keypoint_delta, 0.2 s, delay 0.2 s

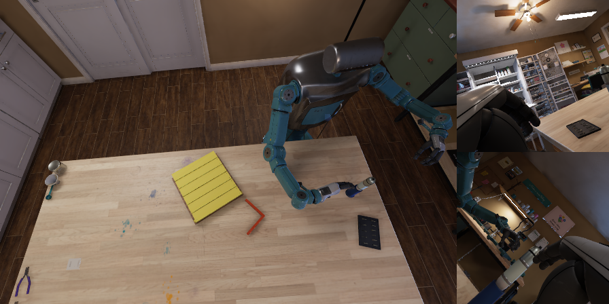R 469 1003 286, 73 68 7, 65 -72 22, 96, tips 15 -12 123, 21 105 124, 4 106 125. L 883 988 432, -54 70 -48, 7 60 79, 36, tips 15 -21 124, 21 -73 126, 4 -72 125. Base. Camera 1157, -5 89 45, 100 6 0

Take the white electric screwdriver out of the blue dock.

R506503476501490567499492510t500500500i500500500m500500500 L500500500500503504500497496t500501500i500500500m500499500 B500500500
